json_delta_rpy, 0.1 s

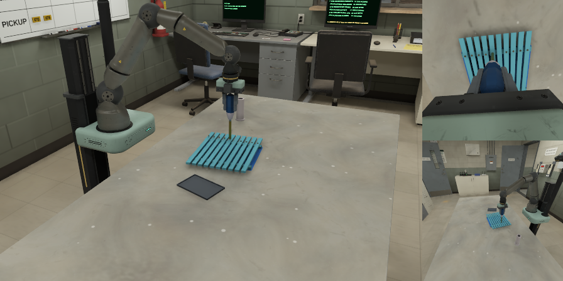R 549 155 175, 0 0 -100, 99 12 0, 33. Base. Camera 1155 -1228 725, -41 81 -42, 90 44 -2

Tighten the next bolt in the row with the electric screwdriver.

{"arm": {"position": {"x": 0.0, "y": 0.0, "z": -0.6}, "grip": 0.21}}
